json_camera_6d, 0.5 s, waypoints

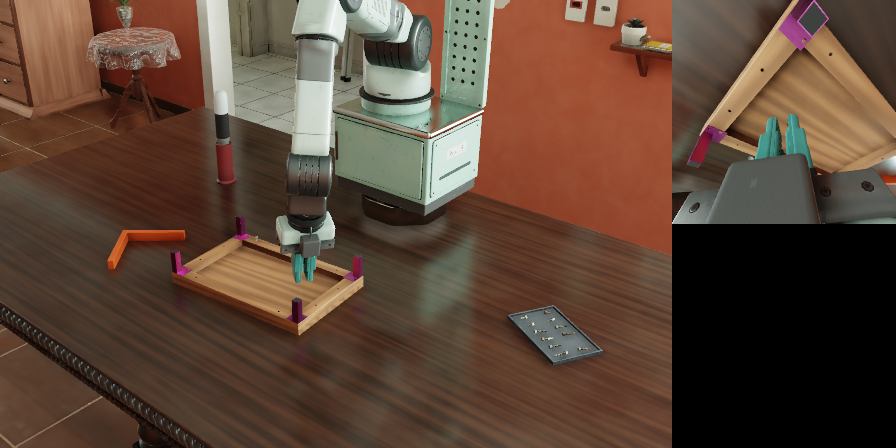R -61 89 1481, -7 76 64, -96 11 -24, 10. Camera 815, 0 -89 -46
{"arm": {"position": [-0.061, 0.089, 1.481], "rotation": [0.259, 0.634, -0.728, -0.963, 0.113, -0.244], "gripper": 0.010}}

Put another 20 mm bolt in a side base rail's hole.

{"arm": {"position": [0.051, 0.125, 1.415], "rotation": [0.691, 0.251, -0.678, -0.721, 0.313, -0.618], "gripper": 0.010}}
